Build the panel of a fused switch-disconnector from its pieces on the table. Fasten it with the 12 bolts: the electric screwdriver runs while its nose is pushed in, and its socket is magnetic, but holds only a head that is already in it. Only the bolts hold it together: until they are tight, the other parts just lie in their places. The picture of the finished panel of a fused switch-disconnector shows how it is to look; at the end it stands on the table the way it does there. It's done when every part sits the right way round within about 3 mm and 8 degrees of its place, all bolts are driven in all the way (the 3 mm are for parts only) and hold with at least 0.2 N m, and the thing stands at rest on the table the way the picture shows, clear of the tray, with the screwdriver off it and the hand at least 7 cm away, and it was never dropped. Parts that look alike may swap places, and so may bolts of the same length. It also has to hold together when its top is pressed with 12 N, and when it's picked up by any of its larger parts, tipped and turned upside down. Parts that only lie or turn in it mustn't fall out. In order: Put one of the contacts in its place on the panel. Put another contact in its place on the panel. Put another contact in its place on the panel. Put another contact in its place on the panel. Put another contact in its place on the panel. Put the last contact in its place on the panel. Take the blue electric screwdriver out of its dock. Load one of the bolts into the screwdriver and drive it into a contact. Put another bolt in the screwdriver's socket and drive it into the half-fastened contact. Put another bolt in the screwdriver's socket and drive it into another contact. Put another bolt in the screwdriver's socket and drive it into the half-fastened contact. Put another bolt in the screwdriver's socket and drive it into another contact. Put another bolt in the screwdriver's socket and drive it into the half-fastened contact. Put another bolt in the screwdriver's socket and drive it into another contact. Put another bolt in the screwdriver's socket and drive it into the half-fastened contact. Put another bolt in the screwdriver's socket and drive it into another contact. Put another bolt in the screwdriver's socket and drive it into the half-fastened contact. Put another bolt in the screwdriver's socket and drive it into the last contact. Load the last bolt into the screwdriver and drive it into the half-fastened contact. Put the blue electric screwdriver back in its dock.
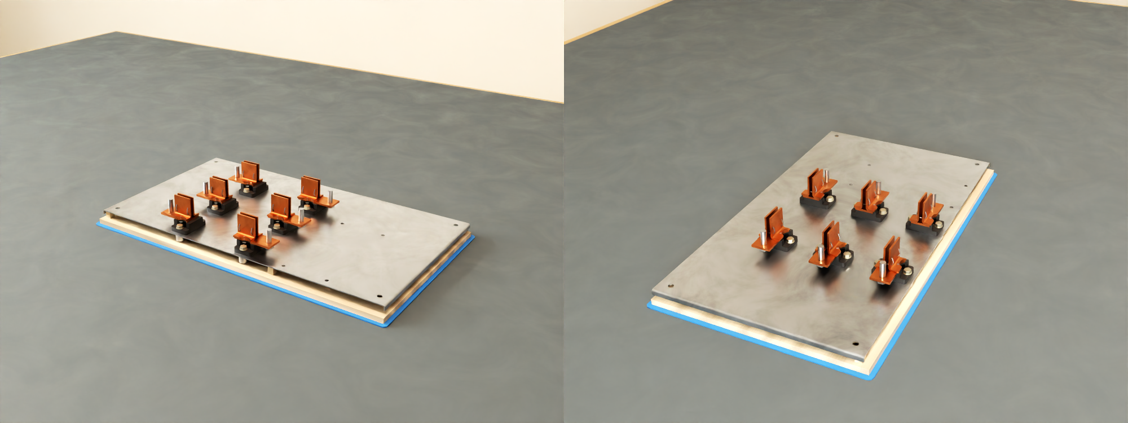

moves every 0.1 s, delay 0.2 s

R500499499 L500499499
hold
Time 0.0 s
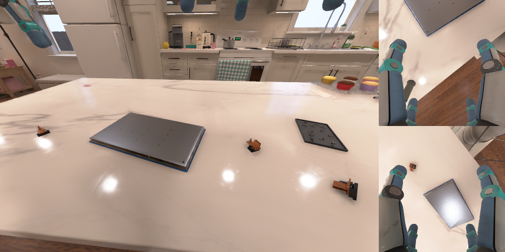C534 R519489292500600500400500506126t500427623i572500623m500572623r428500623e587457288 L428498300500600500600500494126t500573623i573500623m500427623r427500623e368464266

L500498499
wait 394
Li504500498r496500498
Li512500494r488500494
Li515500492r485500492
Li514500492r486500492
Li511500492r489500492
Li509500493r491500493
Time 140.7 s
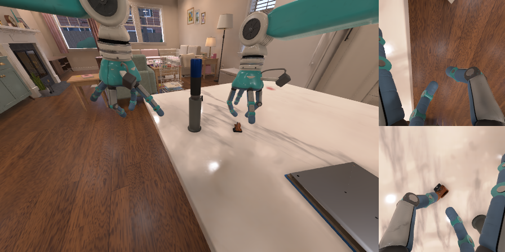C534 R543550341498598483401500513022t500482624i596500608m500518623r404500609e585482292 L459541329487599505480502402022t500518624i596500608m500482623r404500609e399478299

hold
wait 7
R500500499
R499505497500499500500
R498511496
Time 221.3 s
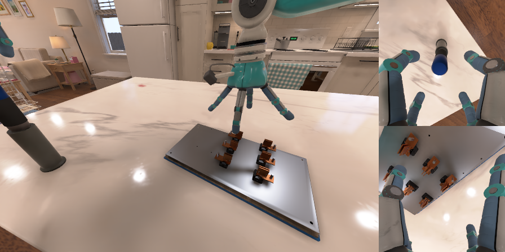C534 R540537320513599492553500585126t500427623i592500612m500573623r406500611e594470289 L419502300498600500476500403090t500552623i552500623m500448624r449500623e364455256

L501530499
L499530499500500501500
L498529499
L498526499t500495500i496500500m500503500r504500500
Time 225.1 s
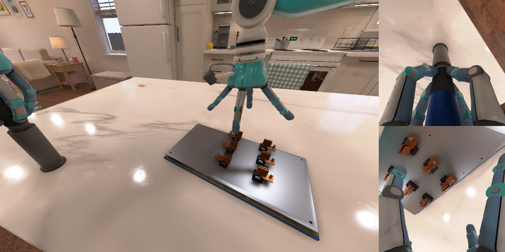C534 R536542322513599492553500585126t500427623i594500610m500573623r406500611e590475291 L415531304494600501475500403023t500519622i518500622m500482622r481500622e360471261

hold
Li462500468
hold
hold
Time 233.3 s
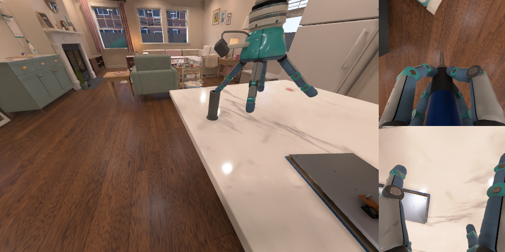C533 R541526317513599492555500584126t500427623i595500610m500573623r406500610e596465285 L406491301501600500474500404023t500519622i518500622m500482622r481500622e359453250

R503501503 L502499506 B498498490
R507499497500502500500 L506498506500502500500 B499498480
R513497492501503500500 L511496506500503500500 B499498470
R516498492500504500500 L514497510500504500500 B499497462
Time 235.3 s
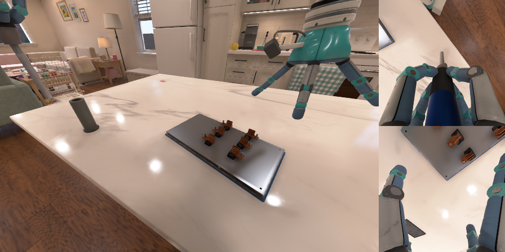C534 R565526315511599490566500575126t500427623i595500610m500573623r405500610e616463279 L429491320501600499460500408023t500519622i518500622m500482622r481500622e372460282

R502499501 L502498495 B497458443
R499500504500498500500 L500497494499498500500 B497456454
R493498505500497499500 L494497489500496500500 B496454461
R491498505500496499500 L492498488500496500500 B496451471
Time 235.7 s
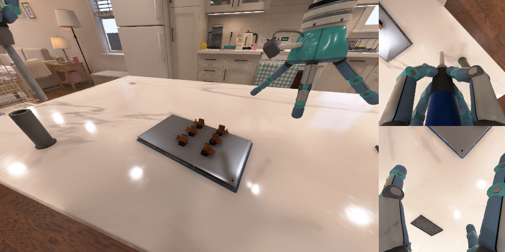C534 R564524313511599490565500576126t500427623i595500610m500573623r405500610e615461275 L429488314501600499461500408023t500519622i518500622m500482622r481500622e370457278

R490498505500496500500 L491498488500497500500t500473481 B496450474
R494497504500497500500 L494497490500497500500 B496449480
R492498505500497500500 L493498490500497500500 B496447494
R487498505501496500500e488497507 L489498487500496499500
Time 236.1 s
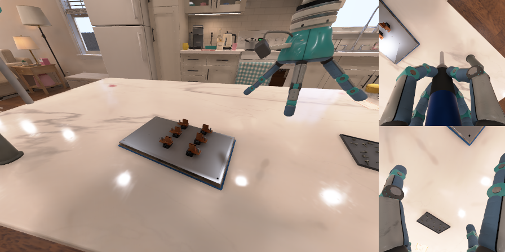C534 R556528319512599490559500581126t500427623i595500610m500573623r405500610e607466283 L420493311500600500469500405023t500519622i518500622m500482622r481500622e363460272

R488497503501496500500 L490497487500496500500e492492483
R494498503 L495497493500498500500
R497499502 L499497498
L499498498500500500500
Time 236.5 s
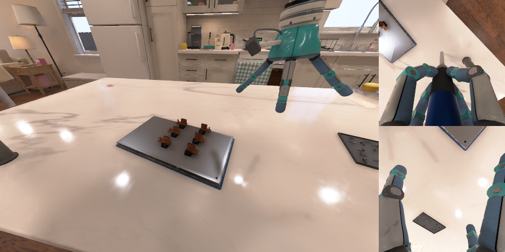C534 R553524320513599492554500584126t500427623i595500610m500573623r405500610e605462284 L419489303501600500474500403023t500519622i518500622m500482622r481500622e362454262

R500498498
R502499498 L501497499
hold
R501499499
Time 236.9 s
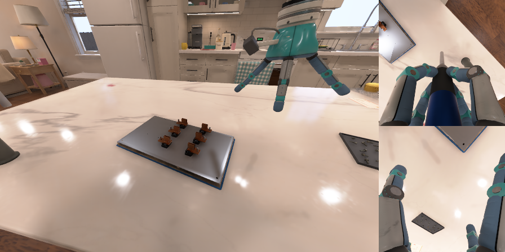C534 R553524319513599492554500584126t500427623i595500610m500573623r405500609e605461284 L418489303501600500474500403023t500519622i518500622m500482622r481500622e362454262

hold
R500498499 B500500500
L500498499
hold
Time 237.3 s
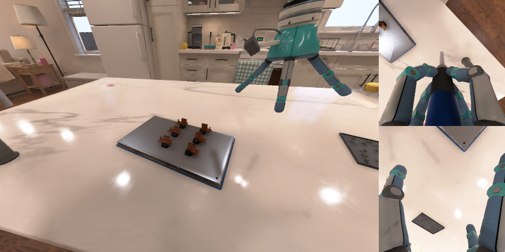C534 R553524320513599492554500584126t500427623i595500610m500573623r405500609e605461285 L418489303501600500475500403023t500519622i518500622m500482622r481500622e362454261

R503498496500501500500 L504498501500501500500
R503497494 L503496498
R500499499500500500500 L500498498500500500500
R498500502500499500500 L498499499
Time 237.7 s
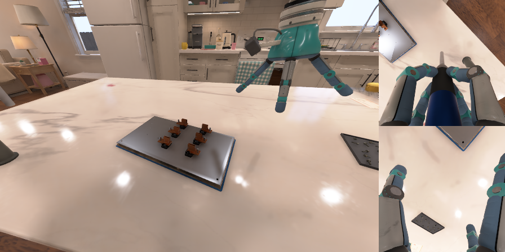C534 R554524318513599492555500584126t500427623i595500610m500573623r404500609e606461282 L419489303501600500473500404023t500519622i518500622m500482622r481500622e362454262

hold
R499497499
L499497497
R499499500 L499498499500499500500
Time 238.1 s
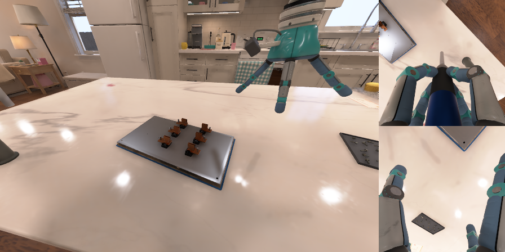C534 R554524319513599492554500584126t500427623i595500610m500573623r404500609e605462283 L419489303501600499474500404023t500519622i518500622m500482622r481500622e362454262

Rr499500499 L500498499
hold
hold
hold
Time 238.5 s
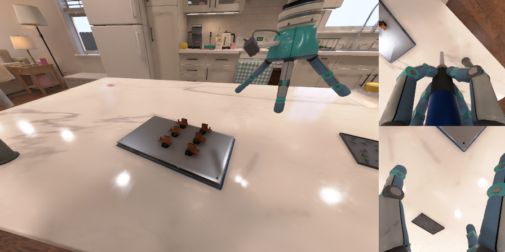C534 R553525319513599492554500584126t500427623i595500610m500573623r405500609e605462283 L419489303501600499474500403023t500519622i518500622m500482622r481500622e362454262

Lt500473482
hold
Lm500537468
hold
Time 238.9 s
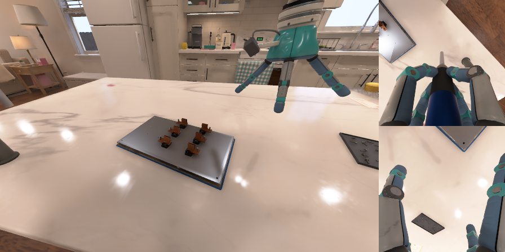C534 R553525319513599492554500584126t500427623i595500610m500573623r405500609e605462283 L418489303501600499474500403023t500519622i518500622m500482622r481500622e362454262

hold
hold
hold
hold
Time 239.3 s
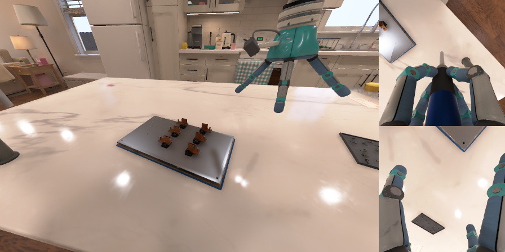C534 R553525319513599492554500584126t500427623i595500610m500573623r405500609e605462283 L418489303501600499474500403023t500519622i518500622m500482622r481500622e362454262

hold
hold
hold
hold
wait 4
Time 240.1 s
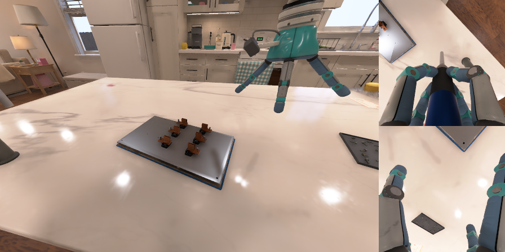C534 R553525319513599492554500584126t500427623i595500610m500573623r405500610e605462283 L418489303501600499474500403023t500519622i518500622m500482622r481500622e362454262

hold
hold
hold
hold
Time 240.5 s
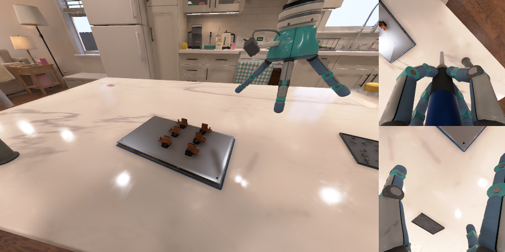C534 R553525319513599492554500584126t500427623i595500610m500573623r405500610e605462283 L418489303501600499474500403023t500519622i518500622m500482622r481500622e362454262

hold
hold
hold
hold
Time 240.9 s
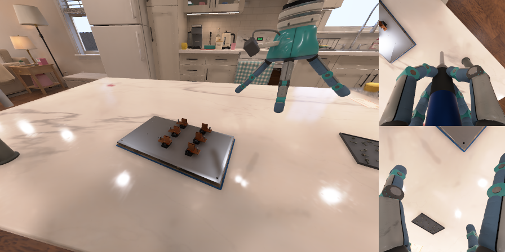C534 R553525319513599492554500584126t500427623i595500610m500573623r405500610e605462283 L418489303501600499474500403023t500519622i518500622m500482622r481500622e362454262

hold
hold
Lr538501466
hold
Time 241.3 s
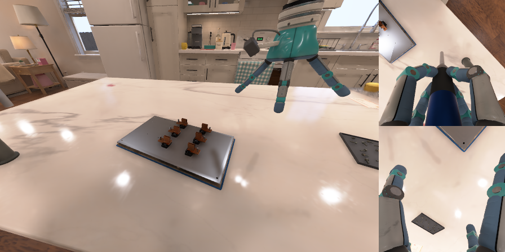C534 R553525319513599492554500584126t500427623i595500610m500573623r405500610e605462283 L418489303501600499474500403023t500519622i518500622m500482622r481500622e362454262

hold
hold
hold
hold
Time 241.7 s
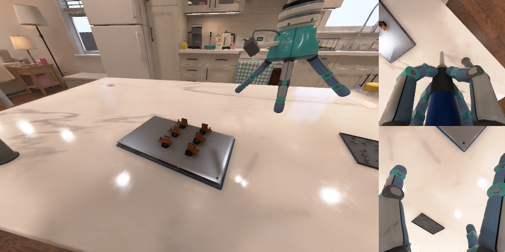C534 R553525319513599492554500584126t500427623i595500610m500573623r405500610e605462283 L418489303501600499474500403023t500519622i518500622m500482622r481500622e362454262

hold
hold
hold
hold
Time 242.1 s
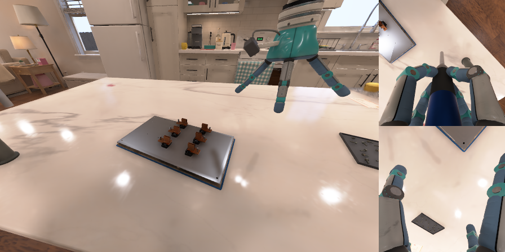C534 R553525319513599492554500584126t500427623i595500610m500573623r405500610e605462283 L418489303501600499474500403023t500519622i518500622m500482622r481500622e362454262

hold
hold
hold
hold
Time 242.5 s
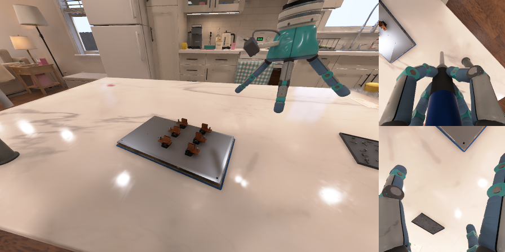C534 R553525319513599492554500584126t500427623i595500610m500573623r405500610e605462283 L418489303501600499474500403023t500519622i518500622m500482622r481500622e362454262

hold
hold
hold
hold
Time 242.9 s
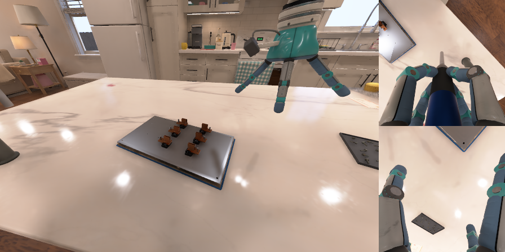C534 R553525319513599492554500584126t500427623i595500610m500573623r405500610e605462283 L418489303501600499474500403023t500519622i518500622m500482622r481500622e362454262

hold
hold
hold
hold
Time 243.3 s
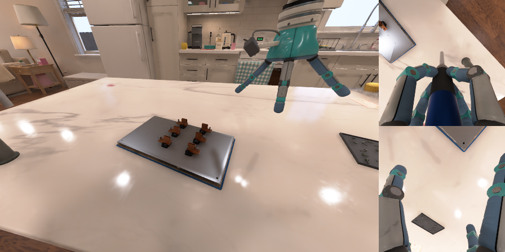C534 R553525319513599492554500584126t500427623i595500610m500573623r405500610e605462283 L418489303501600499474500403023t500519622i518500622m500482622r481500622e362454262

hold
hold
hold
hold
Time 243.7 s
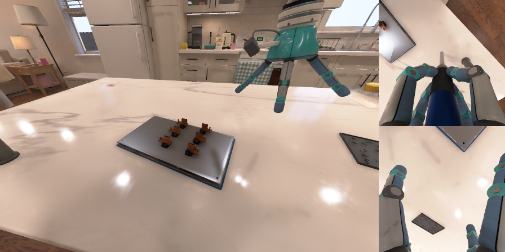C534 R553525319513599492554500584126t500427623i595500610m500573623r405500610e605462283 L418489303501600499474500403023t500519622i518500622m500482622r481500622e362454262

hold
hold
hold
hold
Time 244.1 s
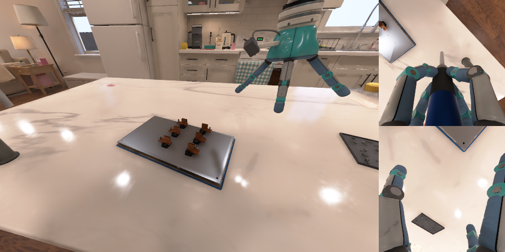C534 R553525319513599492554500584126t500427623i595500610m500573623r405500610e605462283 L418489303501600499474500403023t500519622i518500622m500482622r481500622e362454262

hold
hold
hold
hold
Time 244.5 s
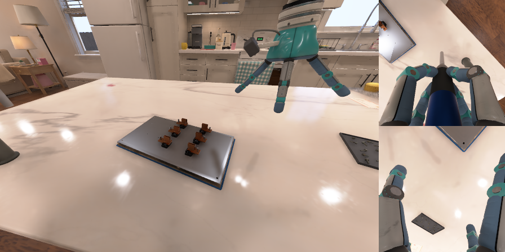C534 R553525319513599492554500584126t500427623i595500610m500573623r405500610e605462283 L418489303501600499474500403023t500519622i518500622m500482622r481500622e362454262

hold
Li463501469
Li463501469
Li463501469
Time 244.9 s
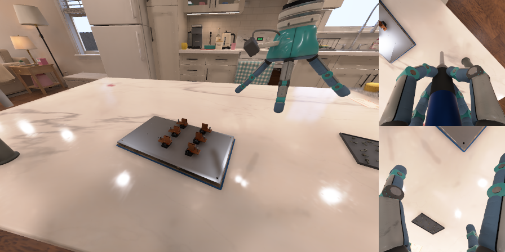C534 R553525319513599492554500584126t500427623i595500610m500573623r405500610e605462283 L418489303501600499474500403023t500519622i518500622m500482622r481500622e362454262

Li463501469
Li463501469
Li463501469
Li463501469
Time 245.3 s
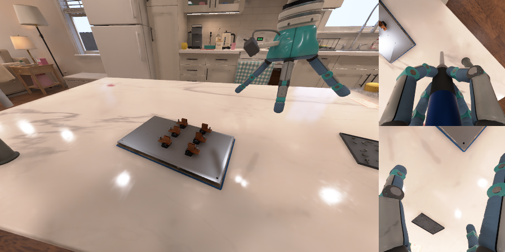C534 R553525319513599492554500584126t500427623i595500610m500573623r405500610e605462283 L418489303501600499474500403023t500519622i518500622m500482622r481500622e362454262

Li463501469
Li463501469
Li463501469
Li463501469
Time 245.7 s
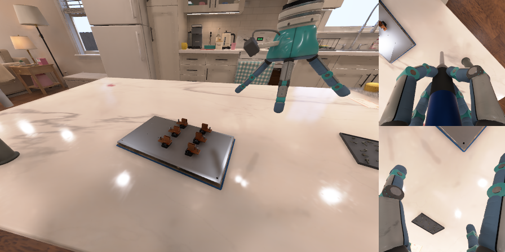C534 R553525319513599492554500584126t500427623i595500610m500573623r405500610e605462283 L418489303501600499474500403023t500519622i518500622m500482622r481500622e362454262

Li463501469
Li463501469
Li463501469
Li463501469
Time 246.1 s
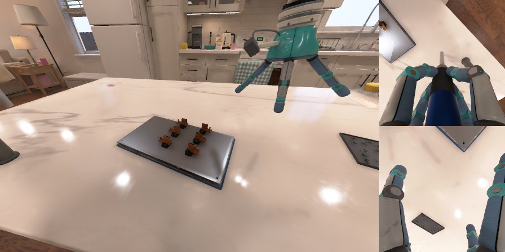C534 R553525319513599492554500584126t500427623i595500610m500573623r405500610e605462283 L418489303501600499474500403023t500519622i518500622m500482622r481500622e362454262

Li463501469
Li463501469
Li463501469
Li463501469
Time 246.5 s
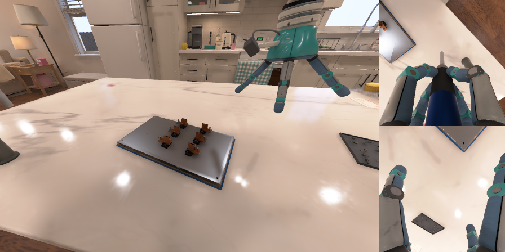C534 R553525319513599492554500584126t500427623i595500610m500573623r405500610e605462283 L418489303501600499474500403023t500519622i518500622m500482622r481500622e362454262

Li463501469
Li463501469
Li463501469
Li463501469
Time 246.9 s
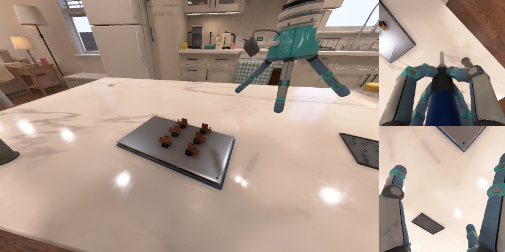C534 R553525319513599492554500584126t500427623i595500610m500573623r405500610e605462283 L418489303501600499474500403023t500519622i518500622m500482622r481500622e362454262

Li463501469
Li463501469
Li463501469r538501465
Li463501469r538501465
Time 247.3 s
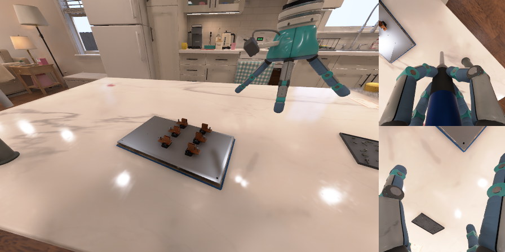C534 R553525319513599492554500584126t500427623i595500610m500573623r405500610e605462283 L418489303501600499474500403023t500519622i518500622m500482622r481500622e362454262

Lt500474483i463501469
Li463501469
Li463501469
Li463501469
